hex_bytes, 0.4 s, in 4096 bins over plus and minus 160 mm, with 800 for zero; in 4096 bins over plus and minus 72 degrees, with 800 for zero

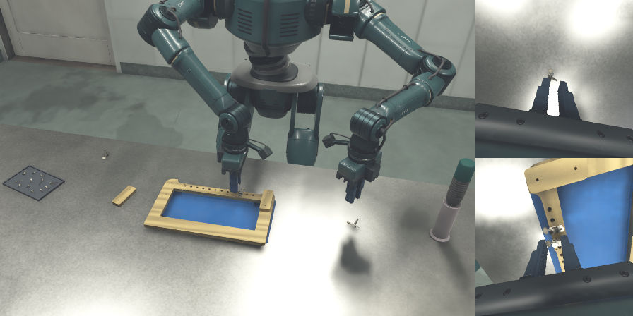R -7 785 915, 0 100 0, -22 0 -97, 24. L 285 740 818, 0 100 0, 74 0 67, 16. Base. Camera 832, 0 61 80, 100 0 0

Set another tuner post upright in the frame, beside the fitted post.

7FF7F9847800800800D64800800800800800800DBE800800800
